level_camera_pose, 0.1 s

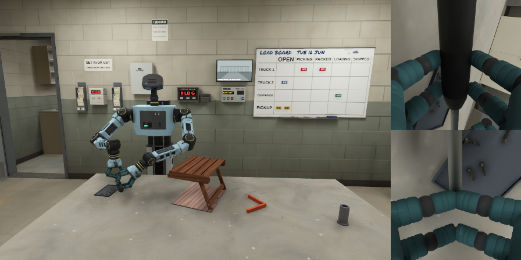R -503 565 1387, 0 100 0, -90 0 -44, 0, tips 19 -5 109, 19 4 109, -19 5 109, -19 -5 109. L -438 551 1267, -73 58 -36, -52 -82 -26, 22, tips 19 19 130, 19 -19 130, -19 -19 130, -19 19 130. Base. Camera 625, 0 18 98, 100 0 0
R374641597500600500410500456000t500500500i500500500m500500500r500500500 L390638567427558464448418474022t500500500i500500500m500500500r500500500 B500500500

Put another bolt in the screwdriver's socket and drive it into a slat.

Rt500502498i500496497m500496497r500504497 L390638567427558464448418474007t500478491i499536478m499537477r499465480
